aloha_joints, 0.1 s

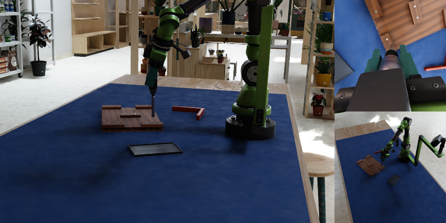R joints -6 -1 21 123 -42 58 16, 337 89 184, 32 -22 -92, 16 -95 29, 37. Camera -34 1545 434, 20 -95 -23, -98 -21 2
[-0.111, -0.016, 0.361, 2.147, -0.734, 1.013, 0.273, 0.39]

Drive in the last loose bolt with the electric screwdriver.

[-0.033, -0.041, 0.259, 2.134, -0.464, 0.916, 0.004, 0.00]
